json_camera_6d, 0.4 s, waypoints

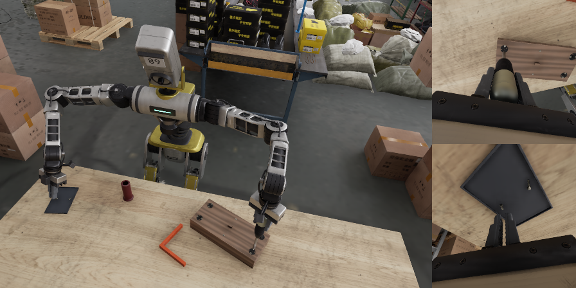R -728 229 1257, -21 91 37, 89 33 -30, 7. L 160 278 984, -8 76 65, -75 -47 46, 36. Base. Camera 1077, 7 -76 -65
{"right": {"position": [-0.728, 0.229, 1.257], "rotation": [0.395, -0.267, 0.879, 0.895, 0.330, -0.301], "gripper": 0.007}, "left": {"position": [0.160, 0.278, 0.984], "rotation": [-0.656, 0.451, -0.606, -0.751, -0.471, 0.462], "gripper": 0.036}, "base": [0.000, 0.000, 0.000]}

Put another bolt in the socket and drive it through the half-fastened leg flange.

{"right": {"position": [-0.728, 0.229, 1.256], "rotation": [0.403, -0.268, 0.875, 0.893, 0.324, -0.312], "gripper": 0.009}, "left": {"position": [0.162, 0.279, 0.984], "rotation": [-0.655, 0.453, -0.605, -0.752, -0.469, 0.463], "gripper": 0.026}, "base": [0.000, 0.000, 0.000]}
